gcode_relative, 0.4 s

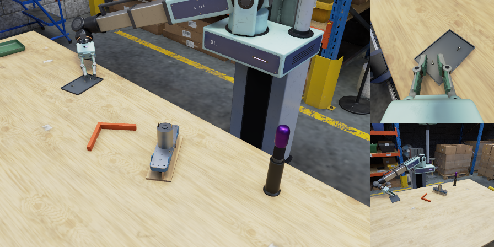R 444 -484 30, 43 71 -56, 86 -51 1, 24. Base. Camera 1170 742 753, -59 -56 -58, -69 73 0

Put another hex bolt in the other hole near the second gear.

G91 G1 X0.1 Y-0.3 Z-3.3 A0.0 B0.0 C0.0 S14.5
